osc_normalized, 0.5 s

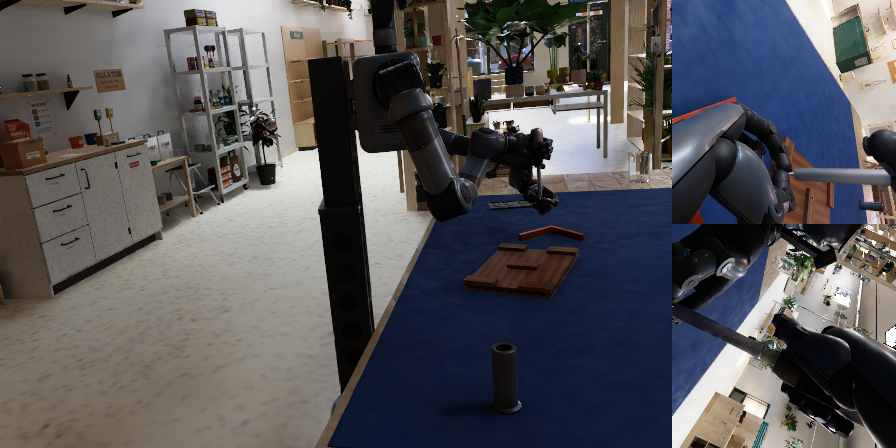R 509 63 255, 88 -39 -26, 41 91 2, 0, tips 66 96 78, 24 36 81, 6 30 71, -12 27 66. L 462 83 123, -41 -91 3, -77 36 53, 0, tips 17 -40 107, 24 -51 108, 6 -44 68, -13 -42 60. Base. Camera 38 -1691 576, -10 96 -25, 99 7 -11

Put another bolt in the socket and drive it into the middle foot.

[0.001, 0.000, 0.006, 0.000, 0.000, 0.000, 1.00, 0.000, 0.000, 0.000, 0.000, 0.000, 0.000, 0.000, 0.000, 0.000, 0.000, 0.000, 0.000, 0.000, 0.000, 0.000, 0.000, 0.000, 0.000, 1.00, 0.000, 0.000, 0.000, 0.000, 0.000, 0.000, 0.000, 0.000, 0.000, 0.000, 0.000, 0.000, 0.000, 0.000, 0.000]
